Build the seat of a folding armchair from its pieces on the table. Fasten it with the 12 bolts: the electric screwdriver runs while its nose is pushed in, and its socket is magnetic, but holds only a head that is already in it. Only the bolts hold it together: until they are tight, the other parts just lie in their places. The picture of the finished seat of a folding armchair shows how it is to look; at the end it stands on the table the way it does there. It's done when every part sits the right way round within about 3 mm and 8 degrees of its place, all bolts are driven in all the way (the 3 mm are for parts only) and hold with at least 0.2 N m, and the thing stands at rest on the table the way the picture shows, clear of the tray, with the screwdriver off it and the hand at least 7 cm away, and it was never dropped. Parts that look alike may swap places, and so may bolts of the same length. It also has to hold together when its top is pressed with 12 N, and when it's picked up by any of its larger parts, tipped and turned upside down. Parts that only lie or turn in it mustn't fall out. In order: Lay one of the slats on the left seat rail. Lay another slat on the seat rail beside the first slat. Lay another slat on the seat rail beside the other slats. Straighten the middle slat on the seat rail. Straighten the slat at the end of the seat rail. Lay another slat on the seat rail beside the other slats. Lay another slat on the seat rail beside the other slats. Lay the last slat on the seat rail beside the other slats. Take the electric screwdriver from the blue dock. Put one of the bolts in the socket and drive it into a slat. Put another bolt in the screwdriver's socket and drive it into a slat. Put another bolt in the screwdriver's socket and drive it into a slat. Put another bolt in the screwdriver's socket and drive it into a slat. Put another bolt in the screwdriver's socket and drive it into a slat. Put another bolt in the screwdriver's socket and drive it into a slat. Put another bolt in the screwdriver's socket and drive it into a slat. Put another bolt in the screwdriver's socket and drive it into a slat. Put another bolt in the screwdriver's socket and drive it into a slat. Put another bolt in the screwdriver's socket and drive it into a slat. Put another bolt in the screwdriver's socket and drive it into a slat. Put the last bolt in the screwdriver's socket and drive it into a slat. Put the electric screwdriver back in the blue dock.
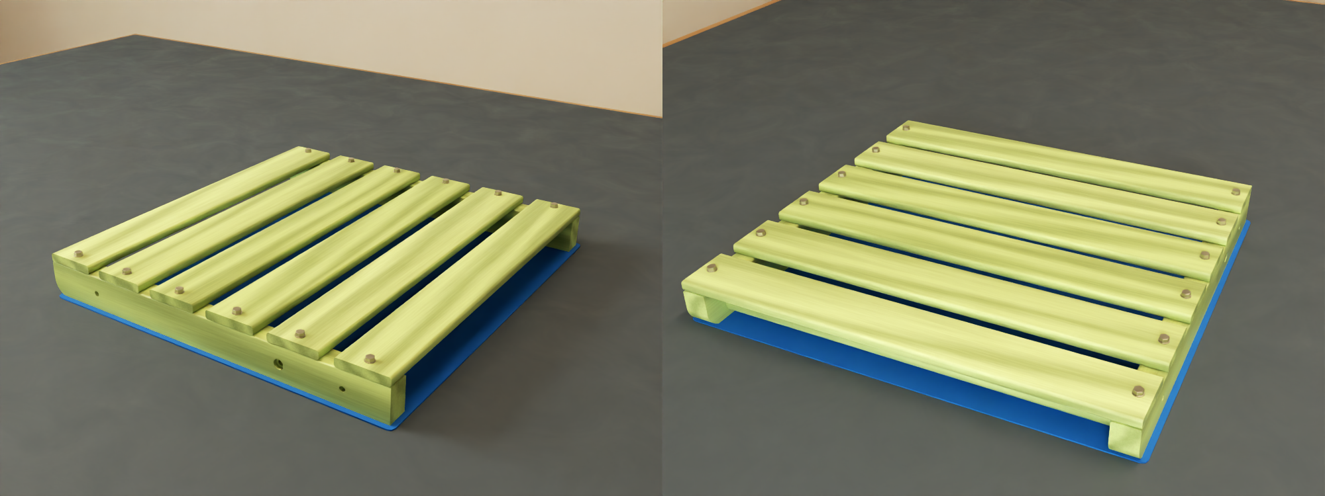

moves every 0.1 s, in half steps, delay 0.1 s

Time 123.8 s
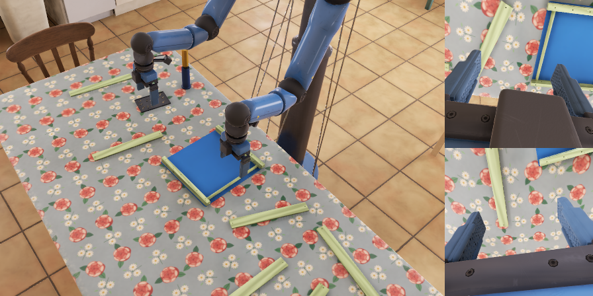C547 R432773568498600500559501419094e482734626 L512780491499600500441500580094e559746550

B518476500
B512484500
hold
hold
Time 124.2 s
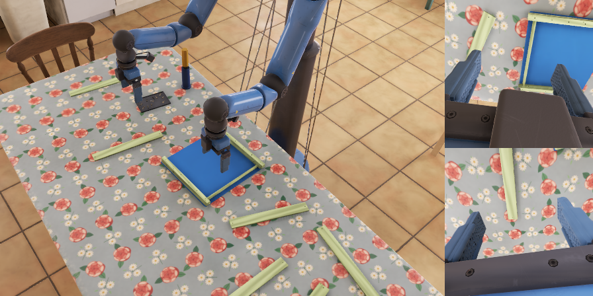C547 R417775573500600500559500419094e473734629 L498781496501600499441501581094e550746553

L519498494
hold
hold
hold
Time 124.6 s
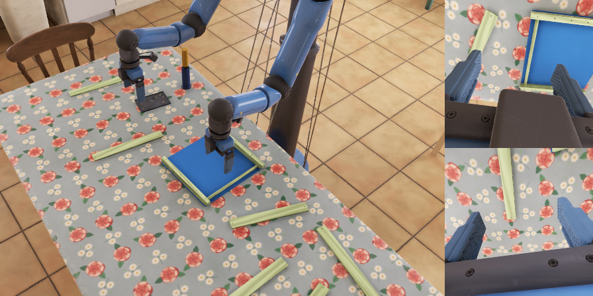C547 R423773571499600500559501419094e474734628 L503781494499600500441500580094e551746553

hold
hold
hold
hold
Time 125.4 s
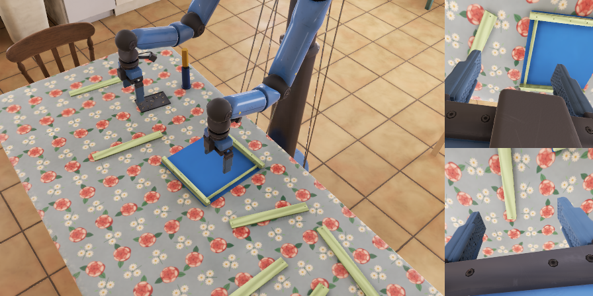C547 R421773571499600500559501419094e474734628 L501781495500600500441500580094e550746553

R500536500e498540499 L499536502e498540499
R503544500e498552499 L503546500e498552499
R501552498e498558499 L502552497e498558499
R501560498e498564499 L501560498e498564499
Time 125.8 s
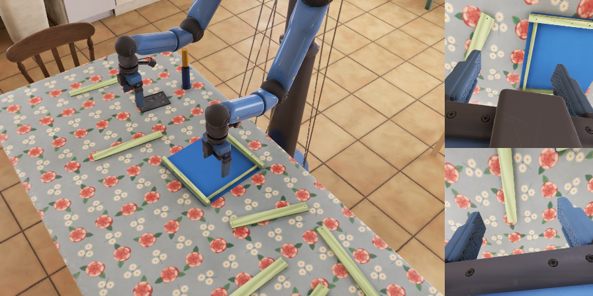C547 R420783572499600500559500419094e474744629 L501790495500600500441500581094e550756553

R500562500e498572499 L499562502e497572498
R499560502e497576498 L499560502e497578498
R499554502e495576496 L499552502e495578494
R500544500e495572494 L500544500e493574492
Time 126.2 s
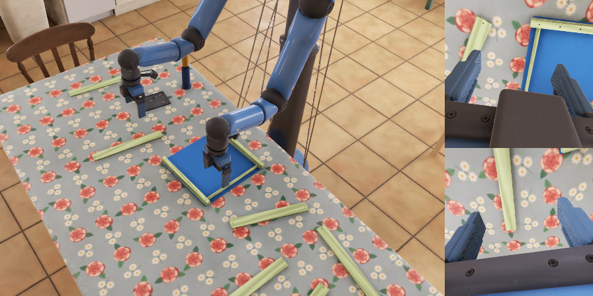C547 R420795572499600500559500419094e474752629 L501802495500600500441500580094e551764554

R501532498e493562492 L501532498e493566492
R501516498e493546492 L501516498e493550492
R500504500e495528494 Le495530494
hold
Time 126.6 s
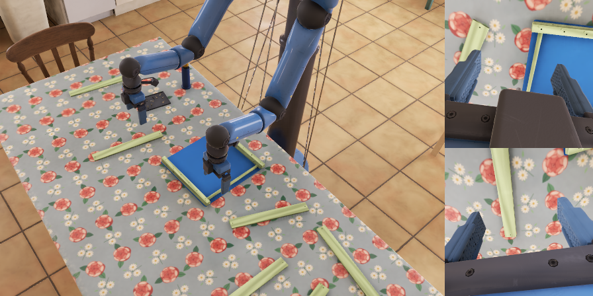C547 R421802572499600500559500419094e474763629 L501810495500600500441500580094e550775553

hold
hold
hold
hold
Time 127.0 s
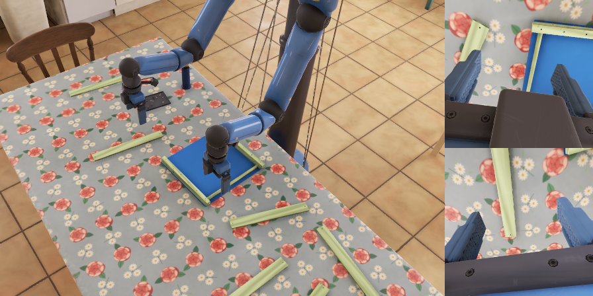C547 R420802572499600500559500419094e474763628 L501809495500600500441500581094e550775553

hold
hold
hold
hold
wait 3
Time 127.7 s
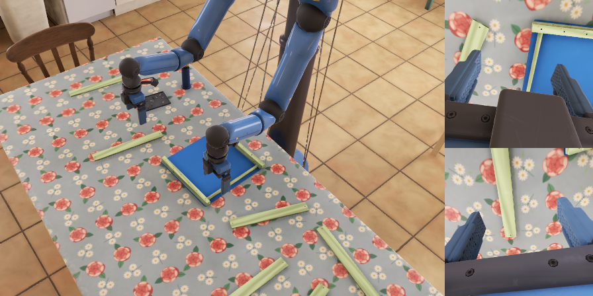C547 R420802572499600500559500419094e474763628 L501809495500600500441500580094e550775553

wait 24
R500500500500500500464
R496504515
R492510537501502498500
R486514565504502498500
R481518586504502498500
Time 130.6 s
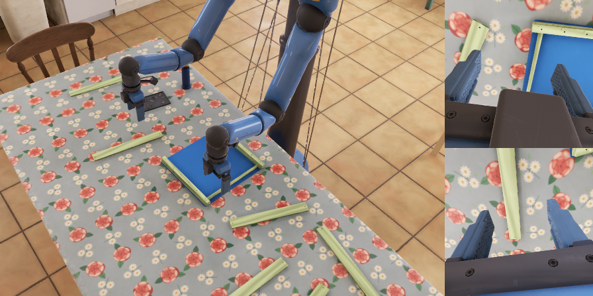C547 R419804580500600501558501419058e474766633 L501809495500600500441500580094e550775553

R475520594504504498500
R472522597507504498500
R471524596507504498500
R470526593505504496500
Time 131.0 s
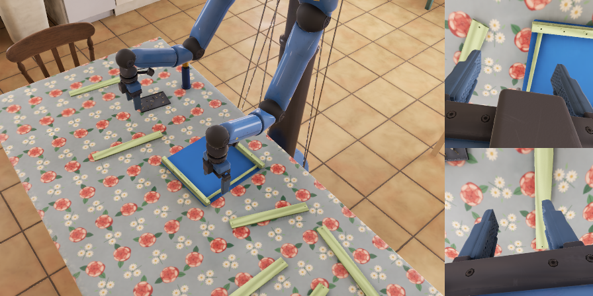C547 R413809601502600505556503417058e474771643 L501809495500600500441500581094e550775553

R473526592505504496500
R475522594505504496500
R475522594505502496500
R476522592505502496500
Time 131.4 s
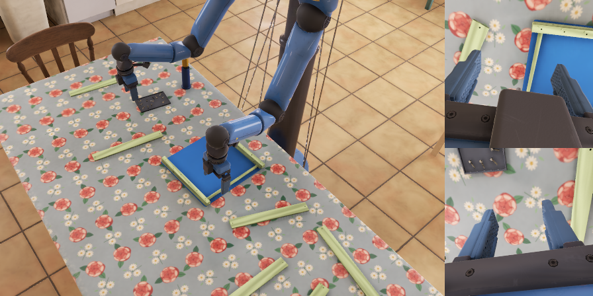C547 R407815621505600508554504416058e473773652 L501809495500600500441500580094e550775553

R476522592505504496500
R472524594504504495500
R472524594504502495500
R470520593504502495500
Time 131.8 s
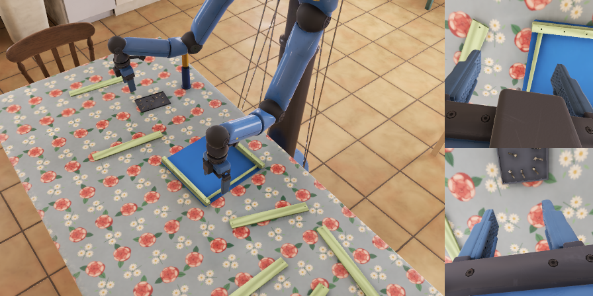C547 R401820642509599511552504415058e471774659 L501809495500600500441500580094e550775553

R473520592504504495500
R476520592502504494500
R479522592502502494500
R477522590502502494500
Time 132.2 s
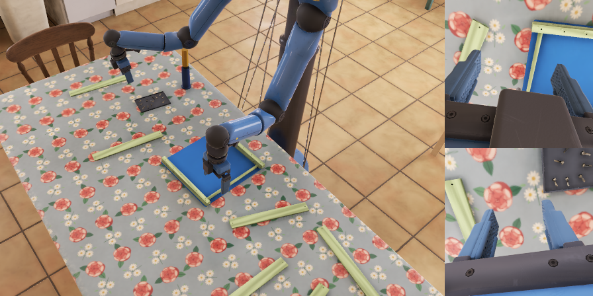C547 R395825663515598512551503414058e466771667 L501809495500600500441500581094e550775553

R479522592502502494500
R479522594502502494500
R479522592502502494500
R478520583501502496500
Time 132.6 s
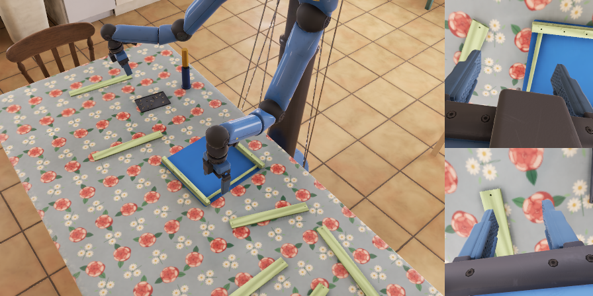C547 R391830683520597513549501413058e458766674 L501809495500600500441500580094e550775553

R482516567502502497500
R489510544501502498500
R496506522
hold
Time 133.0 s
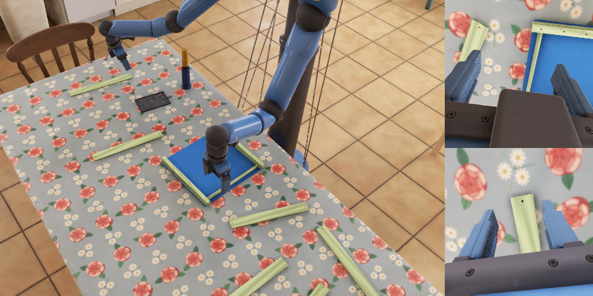C547 R388833694522597513548500412058e453762679 L501809495500600500441500581094e550775553

hold
R500498500
hold
hold
hold
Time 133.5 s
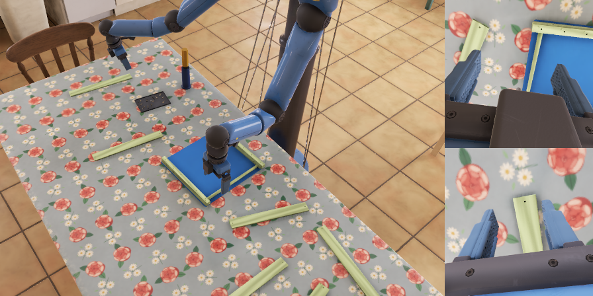C547 R388833694522597513548501412058e453761679 L501809495500600500441500581094e550775553

hold
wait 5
R492504494498500503500
R475512484492500514500
R457522470486500529500
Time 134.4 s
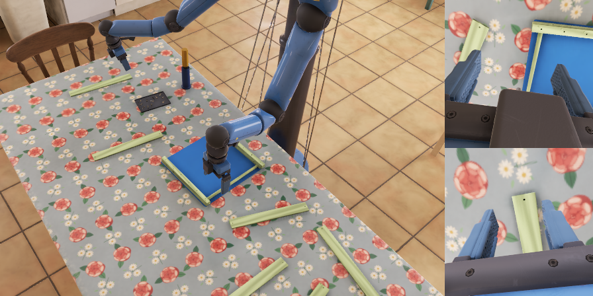C547 R386834693520597512548501412058e453761679 L501809495500600500441500580094e550775553

R440532457477500540500
R436538455476500542500
R450540467482500534500
R468540479489500522500
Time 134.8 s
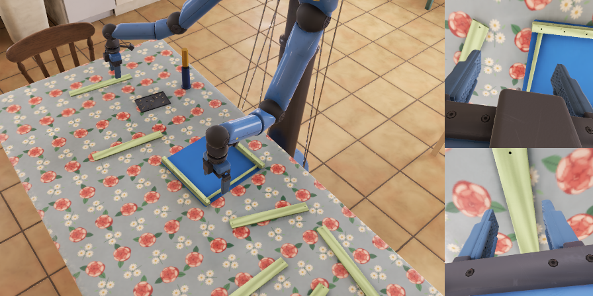C547 R374841685493600497548501412058e455764679 L501809495500600500441500580094e550775553

R484534488493500512500
R495526496
R500518500
R500510500
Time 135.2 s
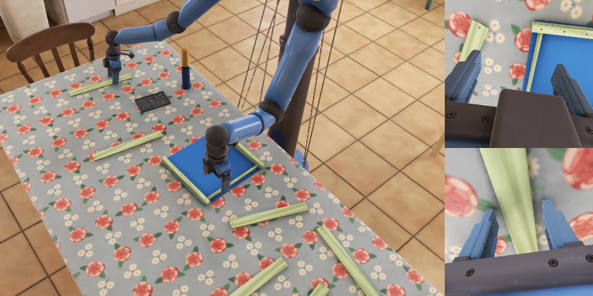C547 R371848682485599492548501413058e454763679 L501809495500600500441500581094e550775553

R500508500
R499506502
R499506502
R500504500500502500467
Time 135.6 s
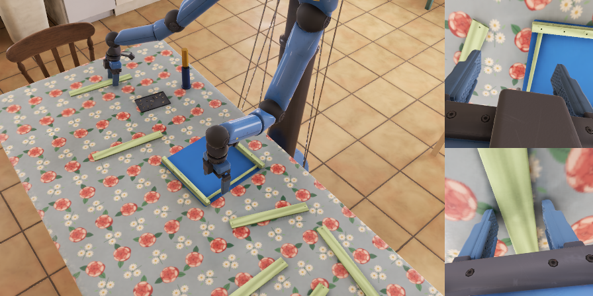C547 R371850683485599492549501413058e452761680 L501809495500600500441500581094e550775553

hold
hold
hold
hold
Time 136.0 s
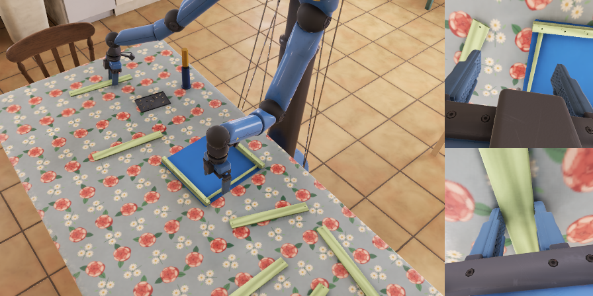C547 R371850682485599492548500412039e452761680 L501809495500600500441500580094e550775553

hold
hold
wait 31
R499498504 L495498504500502503464
R499480504 L483490512503510512500
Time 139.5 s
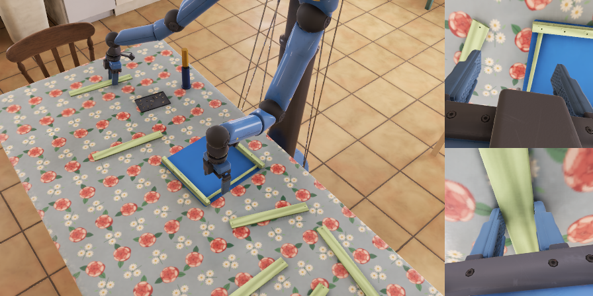C547 R371850683485599493548501412039e453761680 L500809495499600500441499581094e550775553

R501456496499496502500 L469478522506518525500
R508432479496488502500 L455468534510528537500
R516422459493478500500 L446462545512536544500
R526438435488466499500 L443456552513538550500
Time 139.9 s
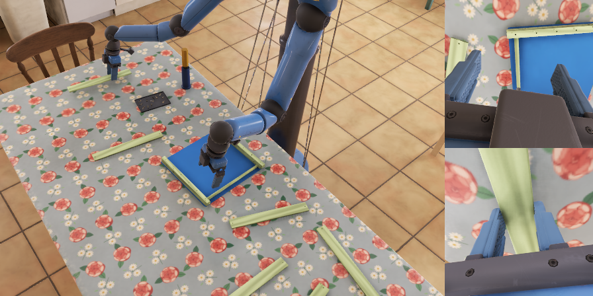C547 R372837678485598489555499417039e460767678 L491803503475596509461482590094e552776554

R534458415486456499500 L444454558514538551500
R537470408483452500500 L449454564514538551500
R539472404483450500500 L453452570514540551500
R538470406482448501500 L460452573514540551500
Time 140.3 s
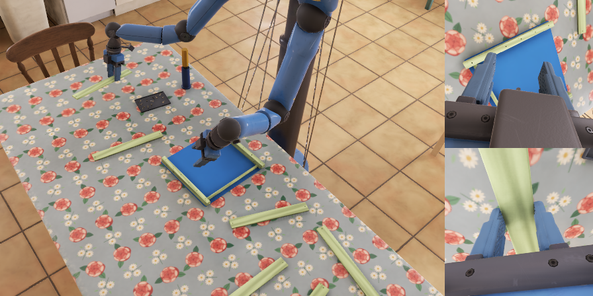C547 R380829659492596474580491441039e465771674 L479793516447579530500464593058e556778556

R538470409482448501500 L470452577514540551500
R540470410483450500500 L477452580516538552500
R542470407483450500500 L485452584516538552500
R541468406483450500500 L492448584513538552500
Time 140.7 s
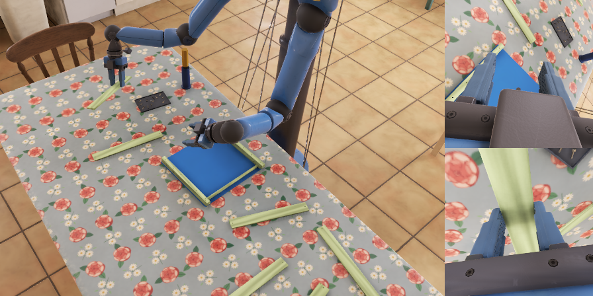C547 R389823639504592461597486478039e466772669 L474782534434551555541463583058e559780560

R540466407483450500500 L496448585514540551500
R540468410483450500500 L499450584514538548500
R539470412483450500500 L504456578512534544500
R538468413482450501500 L506468559510526533500
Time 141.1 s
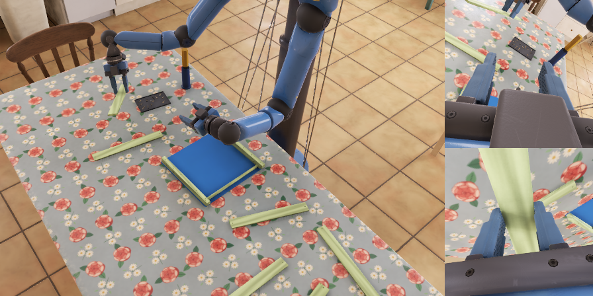C547 R398816618521587455597486518039e463769662 L474771552439522577573477564058e560782564

R539466414482450501500 L505478536507516520500
R541468416483450500500 L504490518503508510500
R538470416483450500500
R537472418483452500500
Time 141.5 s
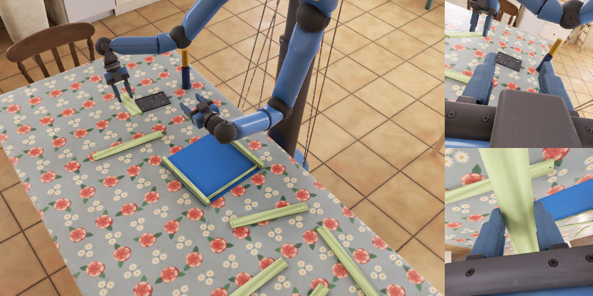C547 R406809599538581455583491555039e459764653 L474769557444514582580483558058e560782565

R534474425486458499500
R525480446490470500500
R516486469494482501500
R507492488497492500500
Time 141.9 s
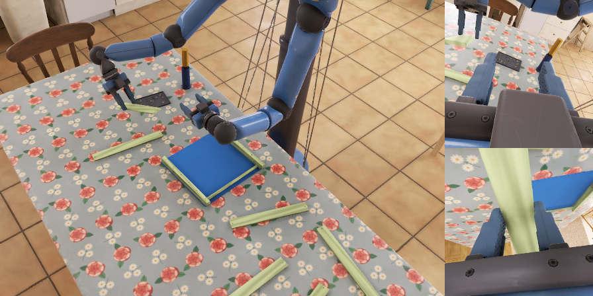C547 R412805587549578460567496574039e455758645 L474769557444514582580482558058e560782565

hold
hold
hold
hold
hold
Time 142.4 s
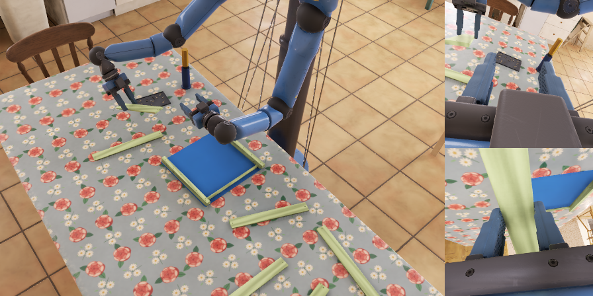C547 R412805587549578460566496575039e455757644 L474769557444514582580482558058e560782565

hold
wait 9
R509502492498492503500 L506498489500496500500
R521508476498478509500 L513498470500492500500
R537514458500462517500 L521498448502486501500
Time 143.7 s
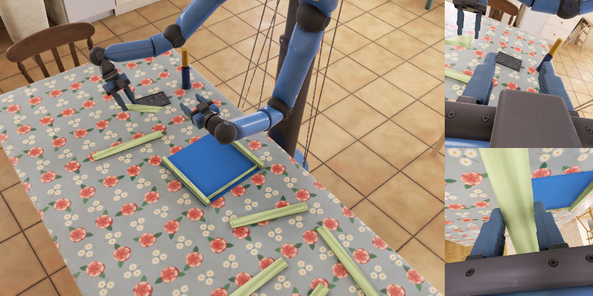C547 R413805585550578462563498578039e456757642 L475769555442514580578482560058e561782565

R550518443499446522500 L527500430502480501500
R562524441499438524500 L528500433500480500500
R568528446498436526500 L520498450500486500500
R575528456498438526500 L510498473500492500500
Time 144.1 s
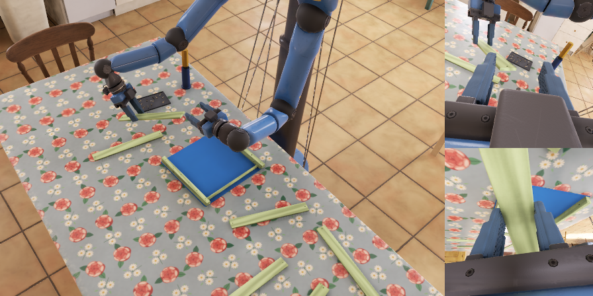C547 R425810573547586482525506597039e462755631 L480769542432513572570482569058e564782563

R584526465498438526500
R590524473498438526500 L500500500
R595524476499438524500
R595522484498440523500
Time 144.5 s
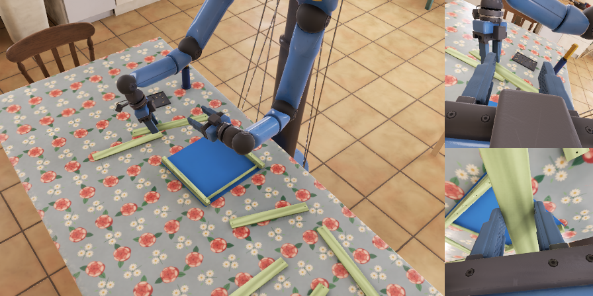C547 R444816566532595501475507597039e478764626 L481769539430513571568482571058e564782562

R592520494499444522500
R578516503500454517500
R555512504499468512500 L500498503
R530508503500480507500
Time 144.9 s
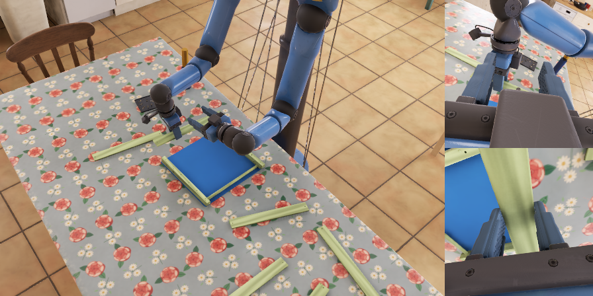C547 R462820564515598510440501580039e492771629 L481769539430513571568482571058e564782562

hold
hold
hold
L500500500
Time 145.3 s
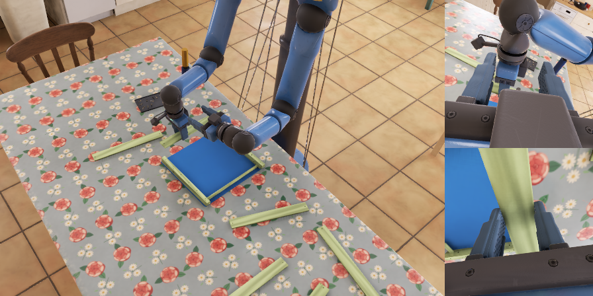C547 R465821565512599511435500576039e493772629 L481769540430513571568482571058e564782562

R502498501
hold
hold
hold
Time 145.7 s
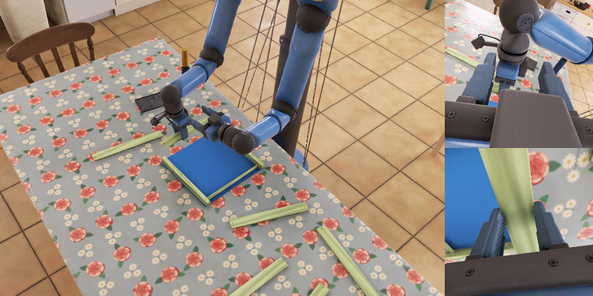C547 R465821565512599511435500576039e493772629 L481769540430513571568482571058e564782562

hold
hold
R501506498
R501522498
R503540500
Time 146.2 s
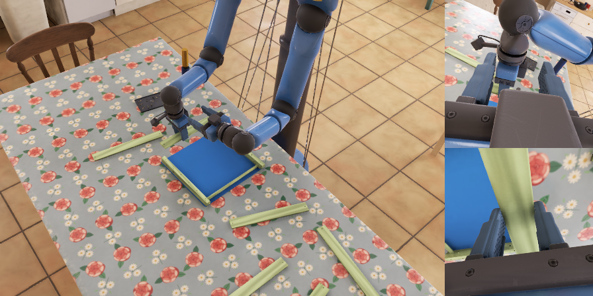C547 R465822564512599511435500576039e493772629 L481769540430513571568482571058e564782562

R504558501
R505562504
R502552504
R502540501
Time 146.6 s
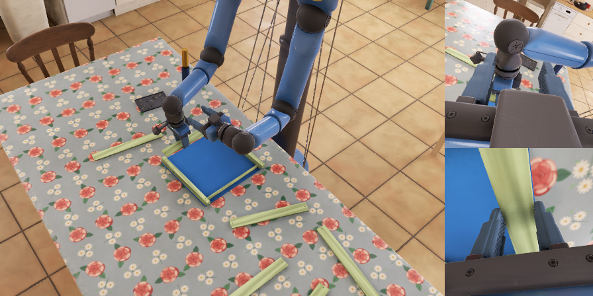C547 R465836565512599511435500576039e494772630 L481769539430513571568482571058e564782562

R500530500
R500522500
R498514499
R498510499
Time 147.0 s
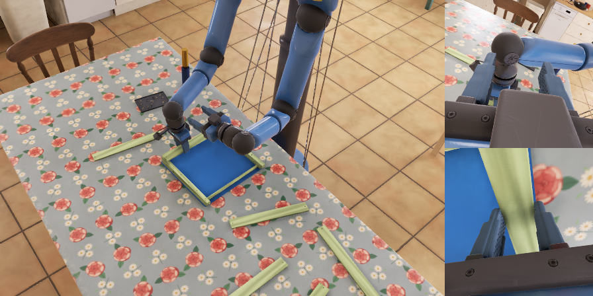C547 R465841565512599511435500576039e493772629 L481769540430513571568482571058e564782562

R500506500
R500504500
R498504499499500502500
hold
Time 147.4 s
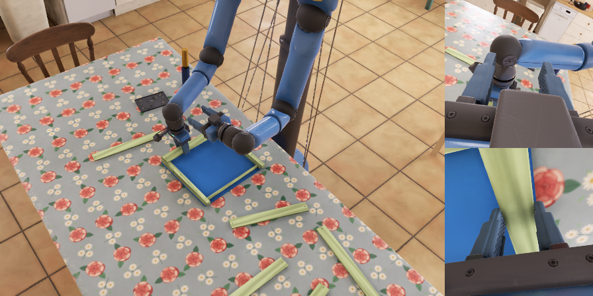C547 R465842564512599511435500576039e493772628 L481769540430513571568482571058e564782562

R502502501
R500502503
R499502504
R496502505
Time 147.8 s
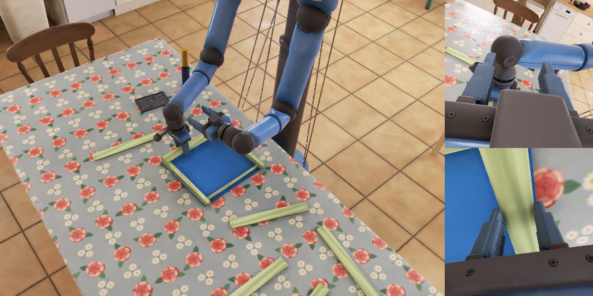C547 R465843565512599510435500576039e493772629 L481769539430513571568482571058e564782562

R497504500
hold
R503504500
R504504501
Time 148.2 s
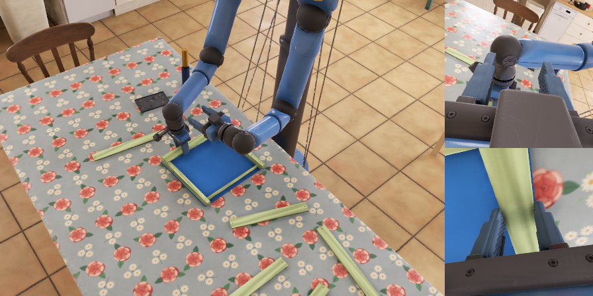C547 R465843565512599510435500576039e493772629 L481769540430513571568482571058e564782562

R503504502
R502506504
hold
hold
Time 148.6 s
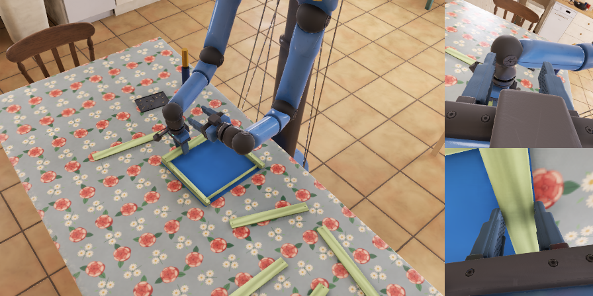C547 R465843565512599510435500576039e493772629 L481769540430513571568482571058e564782562

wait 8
R503502502500498500500
R503500502
hold
R506500502
